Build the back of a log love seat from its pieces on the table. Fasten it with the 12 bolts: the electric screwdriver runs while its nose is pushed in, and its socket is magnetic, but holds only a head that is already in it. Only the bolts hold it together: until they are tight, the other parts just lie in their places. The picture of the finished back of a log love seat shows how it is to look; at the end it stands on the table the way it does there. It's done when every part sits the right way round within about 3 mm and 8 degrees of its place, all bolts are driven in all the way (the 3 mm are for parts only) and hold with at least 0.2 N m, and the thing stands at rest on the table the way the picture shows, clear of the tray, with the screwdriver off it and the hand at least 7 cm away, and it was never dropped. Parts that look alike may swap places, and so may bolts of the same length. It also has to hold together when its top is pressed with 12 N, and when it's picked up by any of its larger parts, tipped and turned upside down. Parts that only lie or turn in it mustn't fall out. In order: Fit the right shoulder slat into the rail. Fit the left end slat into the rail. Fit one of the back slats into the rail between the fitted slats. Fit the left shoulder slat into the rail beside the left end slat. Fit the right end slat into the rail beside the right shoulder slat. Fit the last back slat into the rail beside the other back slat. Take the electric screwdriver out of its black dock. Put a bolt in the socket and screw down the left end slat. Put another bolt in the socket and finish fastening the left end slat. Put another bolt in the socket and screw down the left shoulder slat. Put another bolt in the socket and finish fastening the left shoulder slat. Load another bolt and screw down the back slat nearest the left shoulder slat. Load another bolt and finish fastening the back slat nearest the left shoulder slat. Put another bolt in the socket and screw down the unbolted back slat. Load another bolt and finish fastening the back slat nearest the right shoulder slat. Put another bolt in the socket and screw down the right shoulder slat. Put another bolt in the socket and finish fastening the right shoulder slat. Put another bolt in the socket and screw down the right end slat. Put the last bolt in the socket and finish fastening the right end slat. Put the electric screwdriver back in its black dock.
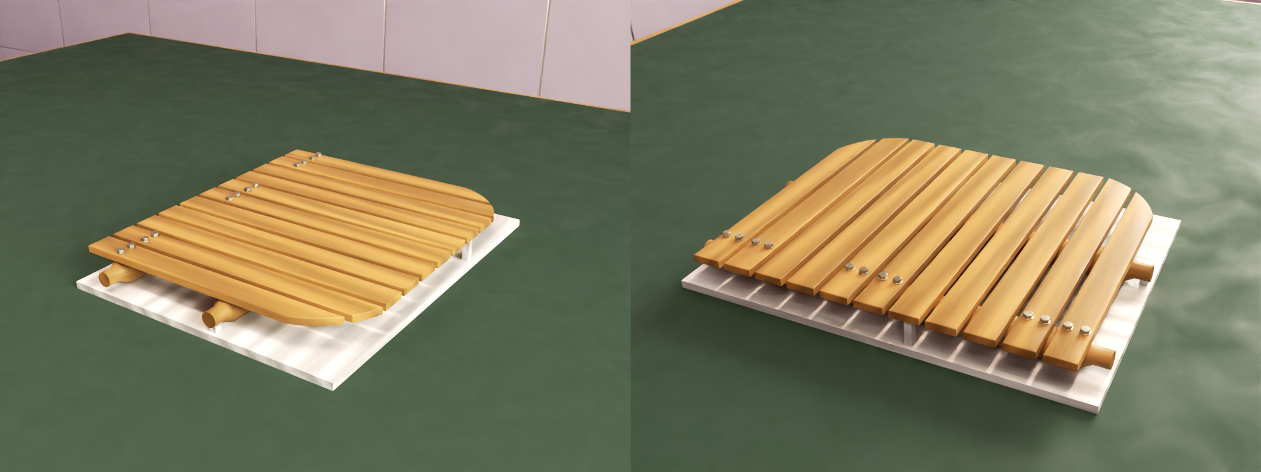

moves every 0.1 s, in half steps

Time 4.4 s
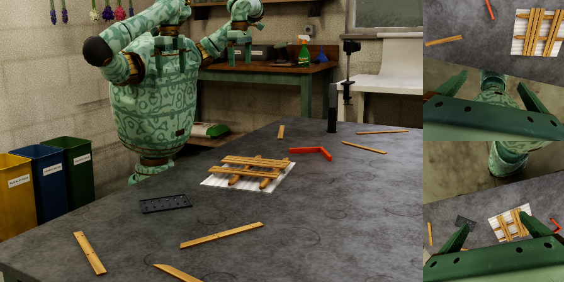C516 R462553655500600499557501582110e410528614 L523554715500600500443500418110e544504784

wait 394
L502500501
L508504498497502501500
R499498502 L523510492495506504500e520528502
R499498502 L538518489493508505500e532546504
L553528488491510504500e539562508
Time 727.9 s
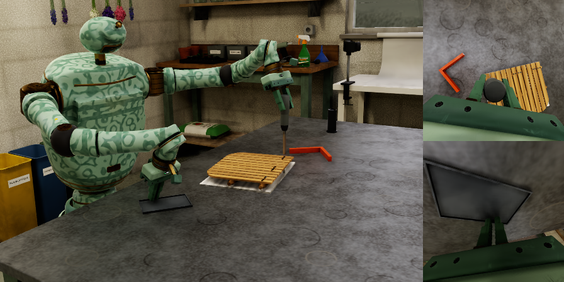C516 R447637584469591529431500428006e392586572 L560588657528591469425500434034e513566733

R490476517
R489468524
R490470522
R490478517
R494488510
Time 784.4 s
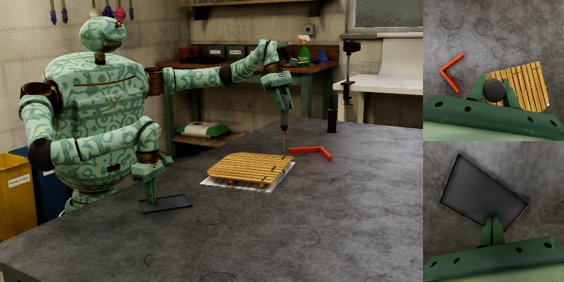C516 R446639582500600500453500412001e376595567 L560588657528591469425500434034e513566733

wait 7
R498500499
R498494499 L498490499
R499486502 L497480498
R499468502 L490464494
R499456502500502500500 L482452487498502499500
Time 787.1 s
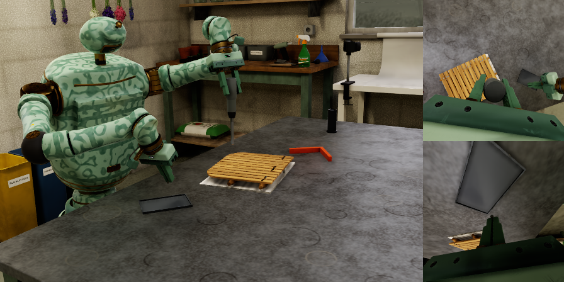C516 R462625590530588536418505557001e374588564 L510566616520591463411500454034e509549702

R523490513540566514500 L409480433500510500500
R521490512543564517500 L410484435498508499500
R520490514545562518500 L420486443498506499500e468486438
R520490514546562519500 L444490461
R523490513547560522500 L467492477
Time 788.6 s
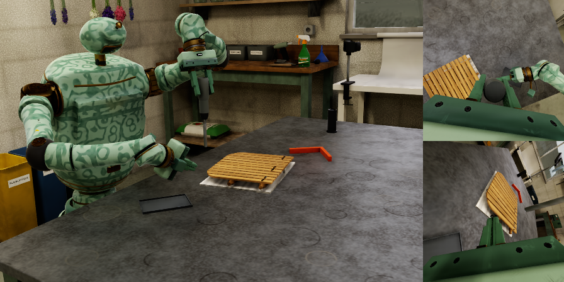C516 R480618598557545569557418507001e376594566 L490563601518591462409500458034e500543684

R520488514561532539500e513518514
R523488513561528539500e513530521
R521490512562526540500e515544529
R521490512562524540500e515546529
R521488512562520540500e516544532
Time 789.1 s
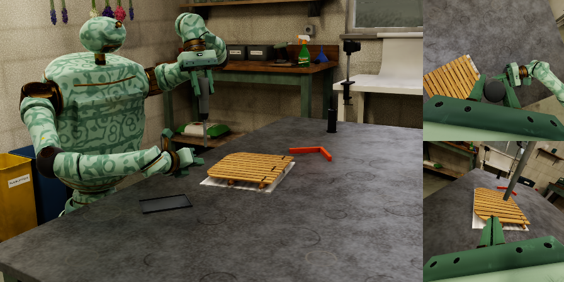C516 R486616601561526575576455453001e380602572 L490563601518591462409500458034e500543685

R519490511561518539500e518542533
R516492509554514535500e518536533
R512492507543510529500e515528529
R509492505530506519500
R505496503518502513500
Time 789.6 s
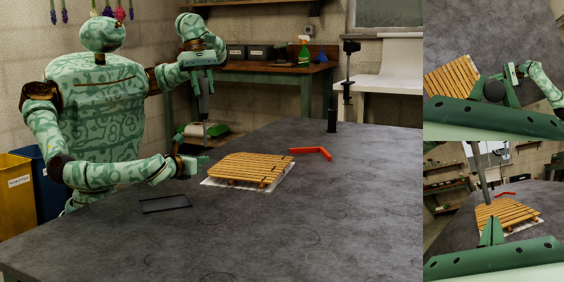C516 R489614603563512576577498436001e384610579 L490563601518591462409500458034e500543685

R501496503509502505500
hold
R499498502
hold
hold
hold
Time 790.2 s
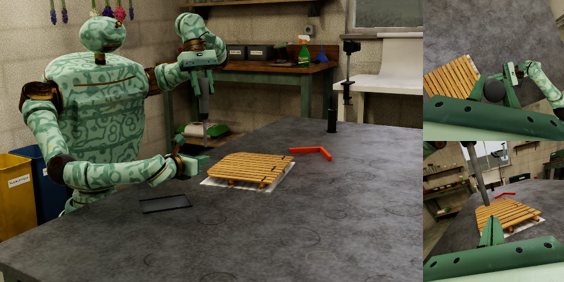C516 R489614603564511576577501436001e384610579 L490563601518591462409500458034e500543685

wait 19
R497492501
R495482504
R497476505
R498478503
R499484502
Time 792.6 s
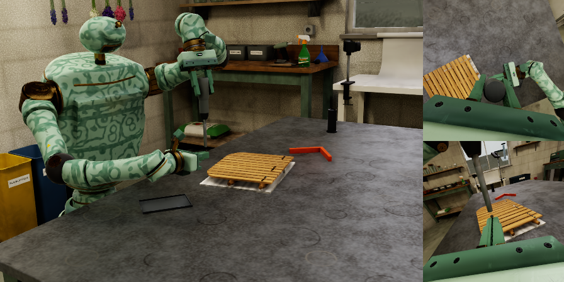C516 R489610604564511576577500436001e383609578 L490563601518591462409500458034e500543685

R499488502
R500488500
R500490500
R497490501
R497490501
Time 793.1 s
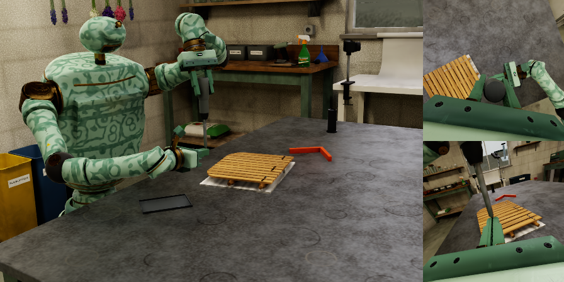C516 R489608604564511576577500436001e383608577 L490563601518591462409500458034e500543685

R499486502
R499482502
R499480502
R497482501
hold
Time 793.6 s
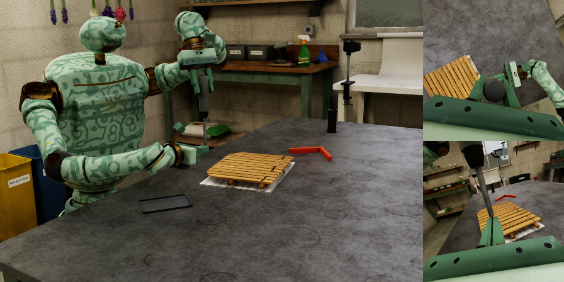C516 R489606604564512576577500436001e383606576 L490562601518590461409500458034e500542685

hold
R500494500
R500498500
R497502501
R499504502
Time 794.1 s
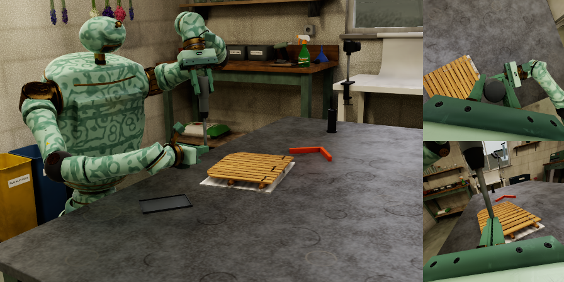C516 R489606603564512576577500436001e383607577 L490562601518590461409500458034e500542685

R499502502
hold
hold
hold
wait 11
R499496502501498498514
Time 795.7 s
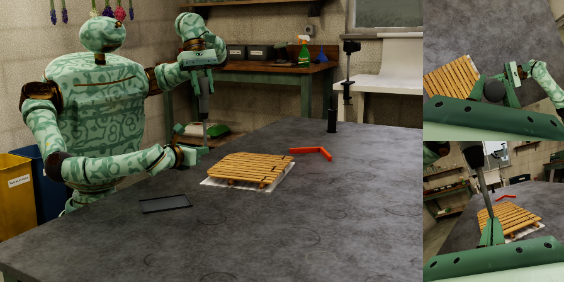C516 R489606603564511576577500436001e383607577 L490562601518590461409500458034e500543685

R499498502500500500512
hold
R495502497
R489500491498498499500
R468502475490498501500
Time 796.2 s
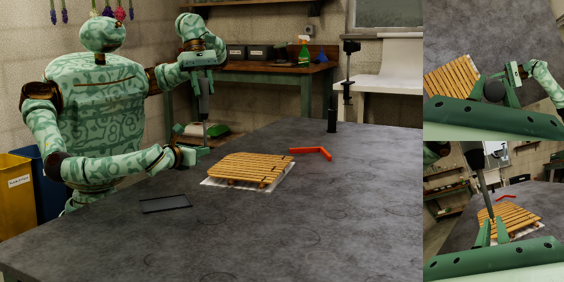C516 R488606603563512577577500436013e383607576 L490563601518591462409500458034e500543685

R444504457481498505500
R424506443470498508500
R413508442459494511500 L501496503
R406508442448492514500 L512500511
R402506442444488517500 L527502522500498500500
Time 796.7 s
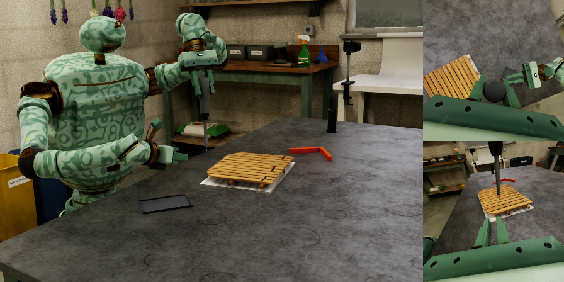C516 R469608589559538571579488440013e367599566 L491563601518591462409500458034e501543685

R398504440444486517500 L546506537500496500500
R397500439445484520500 L563510552500492500500
R397500439447482521500 L572514564500492500500
R398500440446480522500 L577514571500492500500
R398502437448480523500 L579512572502490501500e527528566
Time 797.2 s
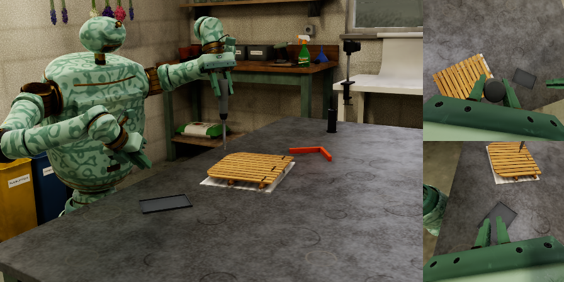C516 R443609574541577549589477461013e351583559 L507567614520590462412500453034e508548699

R396500436449478524500 L580510570502490501500
R395498434450476527500 L581512569502490501500
R396494436452476528500 L580510570500492500500
R400494441455476530500 L579512572500492500500
R408496448460478530500 L579514572500490500500
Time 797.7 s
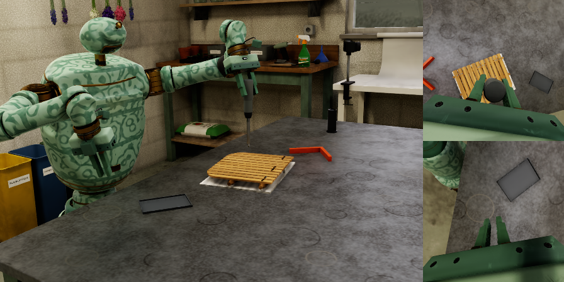C516 R417608558515597517598487488013e339573558 L528570632522591464415500447034e513554716

R426496456467480525500 L580514570501490498500
R445498467477486519500 L584516571501490498500
R465498480486492513500 L584518571500492500500
R484500491 L585524573500492500500
L574532567498492499500
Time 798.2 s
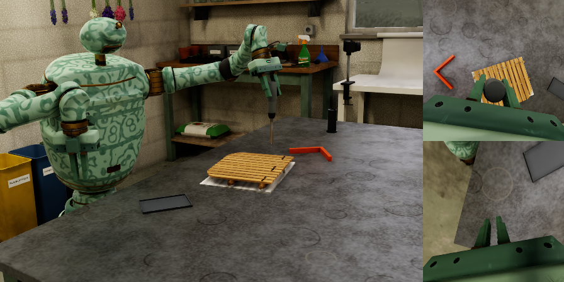C516 R405608550500600500600500500013e335569559 L550576651525591466420500440034e513560728

L562540556498492499500
L545538539500494500500
L527528525
L512512511
L504502505
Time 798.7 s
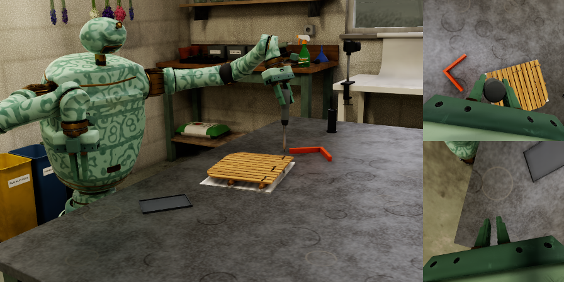C516 R405608550499600500600501500013e335569559 L561584660527591467422500437034e513565734

L499498502
hold
hold
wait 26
L497498501
L498502499
